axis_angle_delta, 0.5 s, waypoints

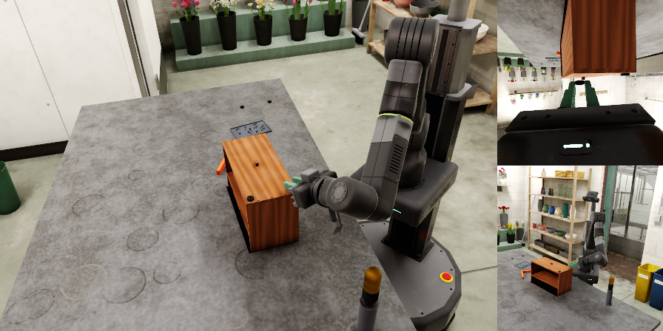R 514 -79 207, -22 -88 -41, 97 -22 -4, 18. Base. Camera 1143 447 867, -55 -60 -59, -69 72 -8

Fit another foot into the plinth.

position: 0.0 0.1 -0.8; rotation: -0.97 -0.08 0.23 9.6; gripper: 0.0
